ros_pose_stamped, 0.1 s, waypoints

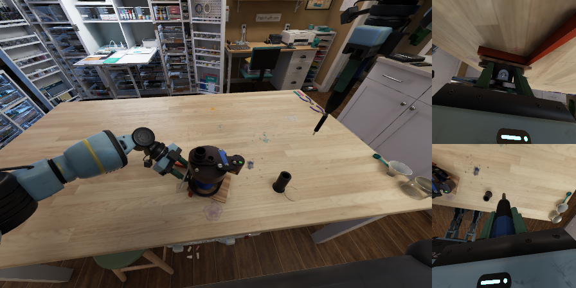R 539 -387 385, 0 0 -100, 39 -92 0, 32. L 531 67 58, -25 -65 -72, 94 -35 0, 44. Base. Head -6 45. Camera 200 -8 542, 70 -8 -71, -11 -99 0
right_pose: {position: {x: 0.5386, y: -0.3874, z: 0.3848}, orientation: {x: -0.980, y: -0.201, z: 0.002, w: 0.001}}
right_gripper: {position: 0.0316}
left_pose: {position: {x: 0.5312, y: 0.0669, z: 0.0583}, orientation: {x: 0.762, y: 0.527, z: -0.310, w: 0.215}}
left_gripper: {position: 0.0438}
base: {forward: 0.0000, left: 0.0000, turn_left: 0.000}
head: {pan: -0.110, tilt: 0.784}

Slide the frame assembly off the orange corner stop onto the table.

right_pose: {position: {x: 0.5374, y: -0.3878, z: 0.3868}, orientation: {x: -0.979, y: -0.203, z: 0.006, w: -0.002}}
right_gripper: {position: 0.0010}
left_pose: {position: {x: 0.5257, y: 0.0564, z: 0.0591}, orientation: {x: 0.760, y: 0.521, z: -0.321, w: 0.219}}
left_gripper: {position: 0.0337}
base: {forward: 0.0000, left: -0.0002, turn_left: 0.000}
head: {pan: -0.119, tilt: 0.782}
